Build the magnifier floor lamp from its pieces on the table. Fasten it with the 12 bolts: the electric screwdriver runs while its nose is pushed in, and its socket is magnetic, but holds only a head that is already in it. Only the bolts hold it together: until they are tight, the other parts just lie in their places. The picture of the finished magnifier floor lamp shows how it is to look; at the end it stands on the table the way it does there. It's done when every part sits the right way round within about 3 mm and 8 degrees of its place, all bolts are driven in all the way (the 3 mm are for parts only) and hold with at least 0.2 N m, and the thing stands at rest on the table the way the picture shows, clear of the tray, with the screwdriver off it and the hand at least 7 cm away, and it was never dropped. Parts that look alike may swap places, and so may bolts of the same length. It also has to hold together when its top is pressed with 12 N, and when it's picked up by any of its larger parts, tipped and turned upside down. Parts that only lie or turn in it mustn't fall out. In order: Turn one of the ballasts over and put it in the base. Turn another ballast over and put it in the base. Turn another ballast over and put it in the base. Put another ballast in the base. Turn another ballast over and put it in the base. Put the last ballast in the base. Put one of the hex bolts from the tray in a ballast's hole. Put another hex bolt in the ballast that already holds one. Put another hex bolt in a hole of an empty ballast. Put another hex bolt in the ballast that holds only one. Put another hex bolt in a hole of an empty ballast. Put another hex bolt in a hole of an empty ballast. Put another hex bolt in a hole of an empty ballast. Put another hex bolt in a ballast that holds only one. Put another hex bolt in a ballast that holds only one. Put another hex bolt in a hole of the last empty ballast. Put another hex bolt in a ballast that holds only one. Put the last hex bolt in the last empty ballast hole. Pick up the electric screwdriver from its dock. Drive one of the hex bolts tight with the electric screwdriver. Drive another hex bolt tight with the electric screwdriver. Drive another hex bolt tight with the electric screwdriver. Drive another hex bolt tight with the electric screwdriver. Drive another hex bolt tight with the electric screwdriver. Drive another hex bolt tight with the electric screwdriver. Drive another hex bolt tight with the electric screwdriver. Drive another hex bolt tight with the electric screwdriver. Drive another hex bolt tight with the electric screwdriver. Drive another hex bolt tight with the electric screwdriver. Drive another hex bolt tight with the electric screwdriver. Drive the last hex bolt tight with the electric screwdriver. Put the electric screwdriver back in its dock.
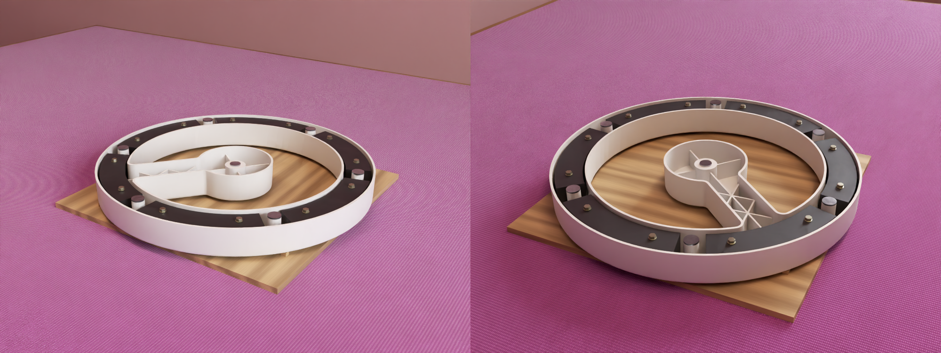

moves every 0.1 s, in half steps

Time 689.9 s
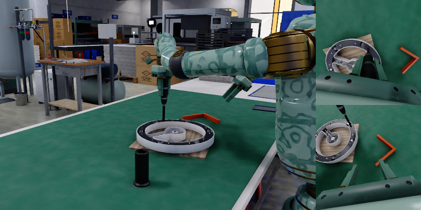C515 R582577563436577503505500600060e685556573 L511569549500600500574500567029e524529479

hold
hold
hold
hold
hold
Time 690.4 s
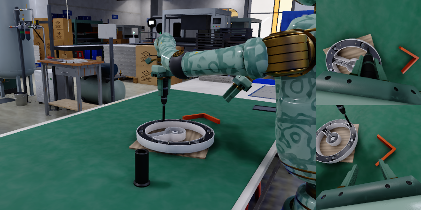C515 R582577563436577503505500600060e685556573 L511569549500600500574500567029e524529479

hold
hold
hold
hold
L500500498
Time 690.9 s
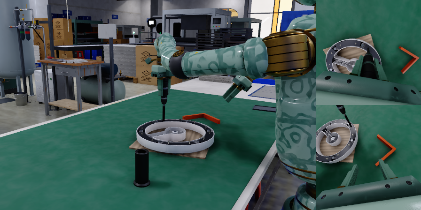C515 R582577563436577503505500600060e685556573 L511569549500600500574500567029e524529479

L500490498
L502474498
L506456499
L534454501
L566470504
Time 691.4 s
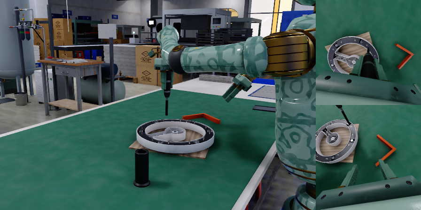C515 R582577563436577503505500600060e685556573 L516561549500600500574500567029e523525479

L574484505
L570492504
L552496503e509506509
L532496501
hold
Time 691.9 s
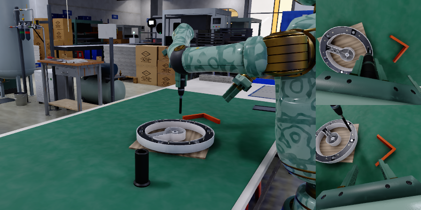C515 R582577563436577503505500600060e685556573 L529559550500600500574500567029e525525480

L504498500
hold
hold
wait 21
L500500498
L500510496
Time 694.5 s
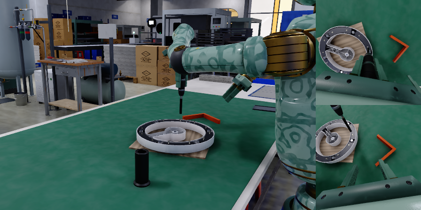C515 R582577563436577503505500600060e685556573 L530560550500600500574500567029e525525481

L500518496
L500522496
L500522496
L502514498
L502506500
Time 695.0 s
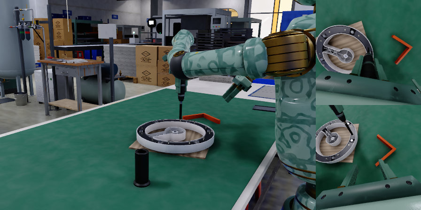C515 R582577563436577503505500600060e685556573 L529566549500600500574500567029e525529479

L500504500
L500504498
hold
hold
L500506500
hold
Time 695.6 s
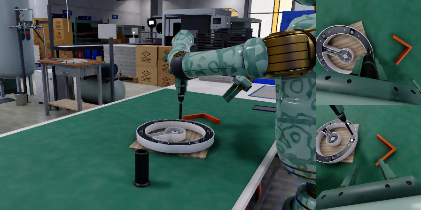C515 R582577563436577503505500600060e685556573 L529566550500600500575500567029e525529479

hold
hold
hold
hold
hold
hold
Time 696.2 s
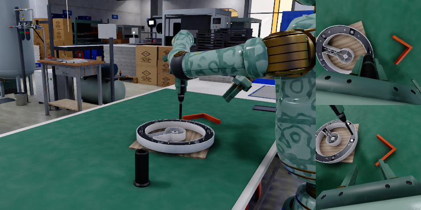C515 R582577563436577503505500600060e685556573 L529566550500600500574500567029e525529480

hold
hold
hold
hold
hold
L500506500
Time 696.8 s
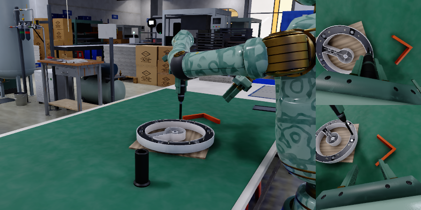C515 R582577563436577503505500600060e685556573 L529566550500600500574500567029e525529480

hold
hold
L502508498
hold
hold
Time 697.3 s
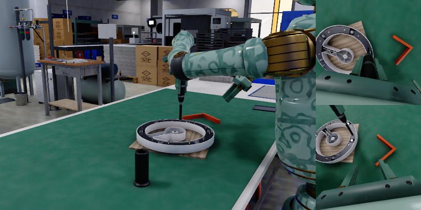C515 R582577563436577503505500600060e685556573 L529567550500600500574500567029e525530480

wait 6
L500506500
L500508500
hold
L500506498
hold
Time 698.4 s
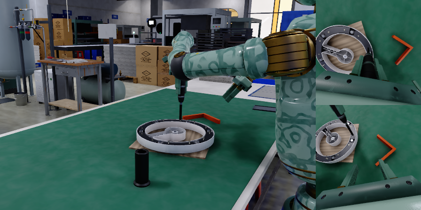C515 R582577563436577503505500600060e685556573 L529567550500600500574500567029e525530480

L500506498
hold
L500506498
hold
L500506498
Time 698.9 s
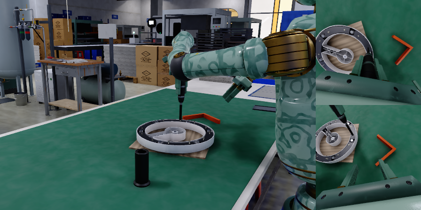C515 R582577563436577503505500600060e685556573 L529567549500600500574500567029e525530479

L500508498
hold
hold
hold
hold
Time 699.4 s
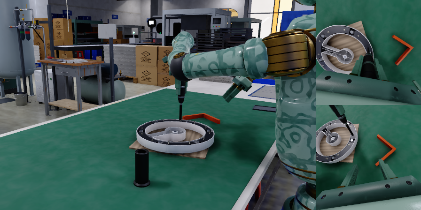C515 R582577563436577503505500600060e685556573 L530567549500600500574500567029e525530479

L498508498
hold
L500506500
L500506500
hold
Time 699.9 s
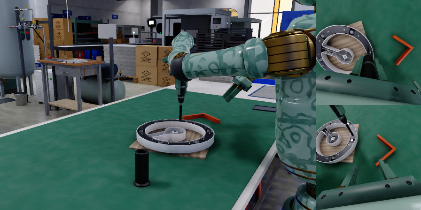C515 R582577563436577503505500600060e685556573 L529568549500600500574500567029e525530479

hold
L500508498
hold
hold
hold
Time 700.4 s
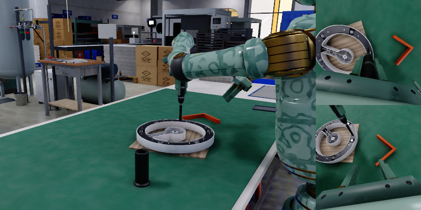C515 R582577563436577503505500600060e685556573 L529568549500600500574500567029e525530479

hold
hold
hold
hold
hold
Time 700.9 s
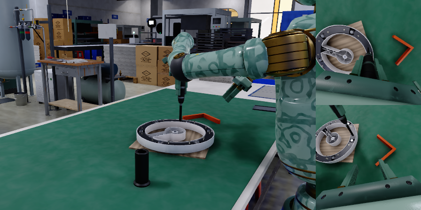C515 R582577563436577503505500600060e685556573 L529568549500600500574500567029e525531479

L500508498
hold
hold
L500506500
hold
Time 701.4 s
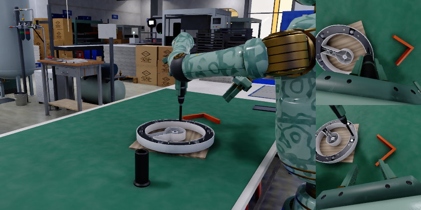C515 R582577563436577503505500600060e685556573 L529568549500600500574500567029e525531479

L500506498
L500508498
hold
hold
hold
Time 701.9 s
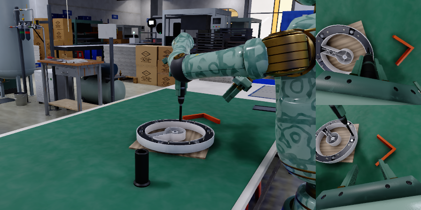C515 R582577563436577503505500600060e685556573 L529568549500600500574500567029e525531479

hold
hold
hold
hold
hold
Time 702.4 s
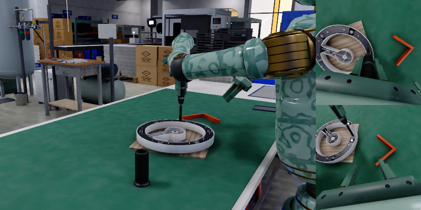C515 R582577563436577503505500600060e685556573 L529569549500600500574500567029e525531479

hold
hold
hold
L500506498
hold
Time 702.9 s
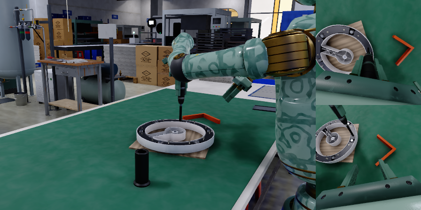C515 R582577563436577503505500600060e685556573 L529569549500600500574500567029e525531479

L500508498
hold
L500508498
L500510500
hold
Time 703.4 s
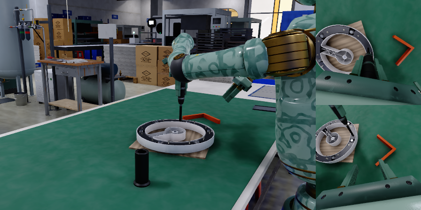C515 R582577563436577503505500600060e685556573 L529569549500600500574500567029e525531479

hold
hold
hold
hold
hold
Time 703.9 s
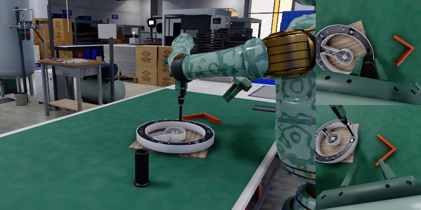C515 R582577563436577503505500600060e685556573 L529569549500600500574500567029e525531479

L500504498
L500496498
L500486498
L500472498
L509454495
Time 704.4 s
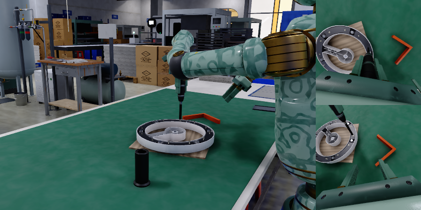C515 R582577563436577503505500600060e685557573 L530565549500600500574500567029e524529479

L533460485
L552472475
L555484473e491494491
L548492476
L534496483
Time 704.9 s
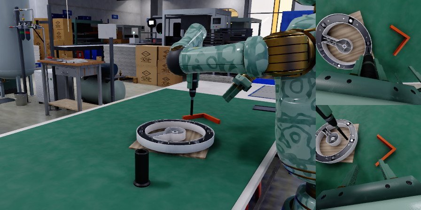C515 R582577563436577503505500600060e685556573 L541559544500600501574500567029e522525477

L521496490
L510498495
L504498496
hold
hold
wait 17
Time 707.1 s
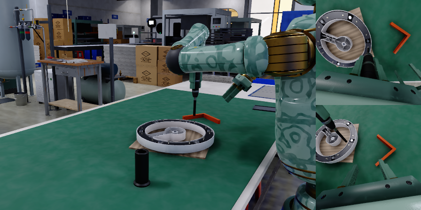C515 R582577563436577503505500600060e685556573 L544559543500600500574500567029e521524477

L500502500
L502512498
L502520496
L502524496
L502522496
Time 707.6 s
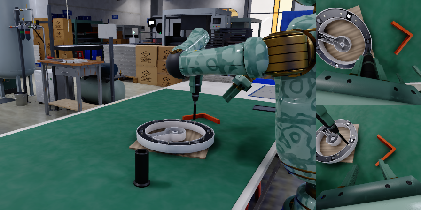C515 R582577563436577503505500600060e685556573 L544564542500600500574500567029e521527476

L500514498
L500504498
L500502500
hold
L500504498
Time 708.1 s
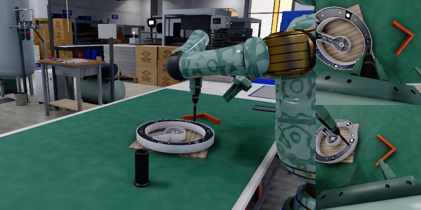C515 R582577563436577503505500600060e685556573 L544566542500600500574500567029e521529476

hold
L500504498500500502500
hold
L500506500
hold
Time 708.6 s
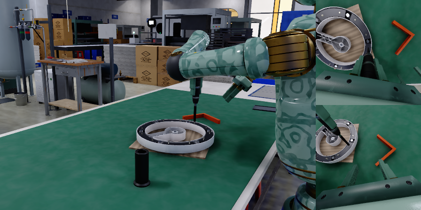C515 R582577563436577503505500600060e685556573 L544566542500600500575500567029e521529476

hold
L498504498
hold
hold
hold
hold
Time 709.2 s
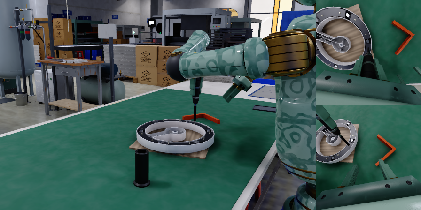C515 R582577563436577503505500600060e685556573 L544566542500600501575500567029e521529476

hold
hold
hold
L500506500
hold
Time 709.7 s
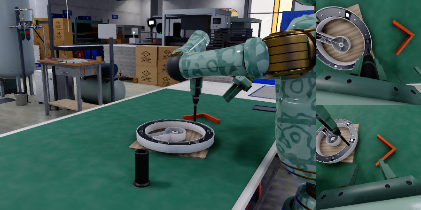C515 R582577563436577503505500600060e685556573 L544566542500600501575500567029e521529476

hold
hold
hold
hold
hold
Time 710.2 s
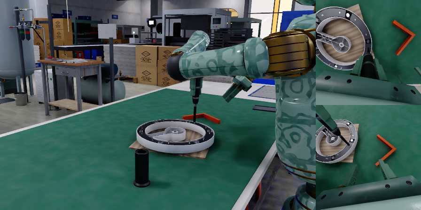C515 R582577563436577503505500600060e685556573 L544566542500600500575500567029e522529476

hold
hold
hold
L500504498
L500506498
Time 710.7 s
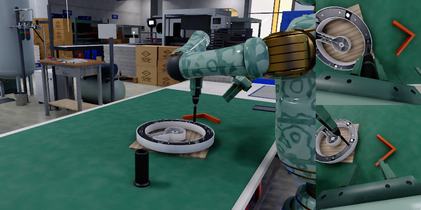C515 R582577563436577503505500600060e685556573 L544567542499600500575500567029e522529476

L498508498
hold
hold
L498508498
hold
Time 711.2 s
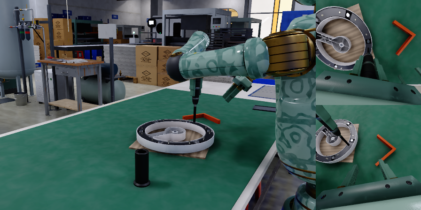C515 R582577563436577503505500600060e685556573 L544567542500600500575500567029e521530475

hold
hold
hold
hold
hold
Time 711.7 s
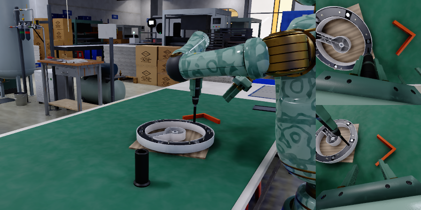C515 R582577563436577503505500600060e685556573 L544567542500600500575500567029e521530475

hold
hold
hold
hold
hold
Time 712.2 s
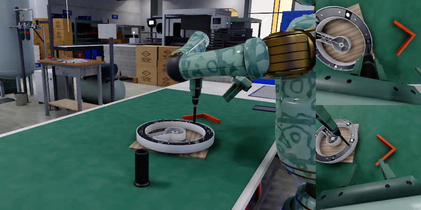C515 R582577563436577503505500600060e685556573 L544567542500600500575500567029e521530475

hold
hold
L500506500
hold
hold
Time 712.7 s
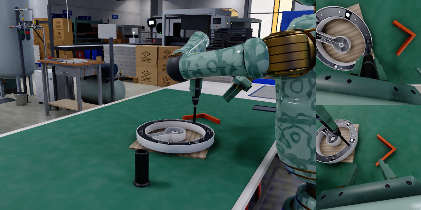C515 R582577563436577503505500600060e685556573 L544567542500600500575500567029e521530475

L498506498
hold
hold
hold
L500506500
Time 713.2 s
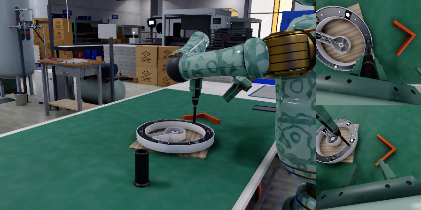C515 R582577563436577503505500600060e685556573 L544567542500600500574500567029e521530475

L500508500
hold
hold
L498506498
hold
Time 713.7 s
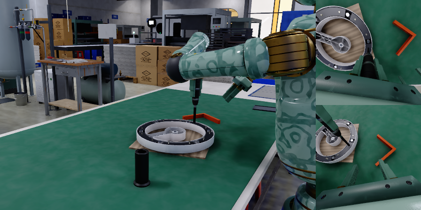C515 R582577563436577503505500600060e685556573 L544568542500600500574500567029e521530475

L498508498
hold
L500506500
hold
hold
